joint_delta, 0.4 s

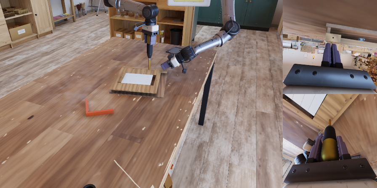R joints 74 51 -90 112 -105 82 -75, 472 -236 218, 1 0 -100, -69 -73 -1, 36. L joints 45 8 -80 68 98 -38 114, 465 -144 56, -9 -81 -58, 99 -11 1, 2. Torso joints 418. Base. Camera 1817 -129 650, -85 -10 -51, -12 99 0

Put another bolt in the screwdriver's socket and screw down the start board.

R502501501502502502500465 L497498501495500501495502
